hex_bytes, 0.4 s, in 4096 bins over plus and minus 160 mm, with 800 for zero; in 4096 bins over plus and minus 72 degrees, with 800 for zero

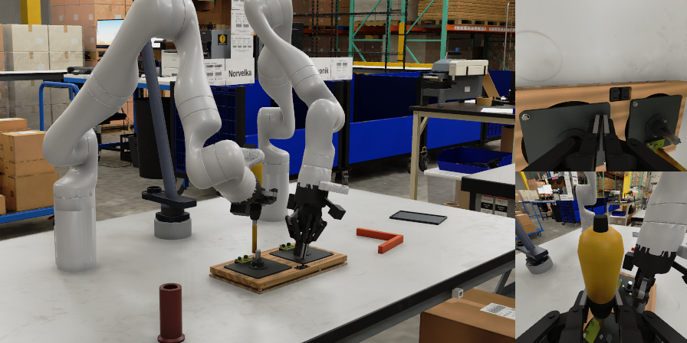R -5 338 1516, 22 40 89, 97 3 -25, 30. L 104 464 1565, -18 97 -19, -68 -26 -68, 4. Camera 1275, 0 18 98, 100 -1 0

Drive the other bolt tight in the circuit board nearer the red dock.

73884E7828288BB847FFC800800800800800800EA3
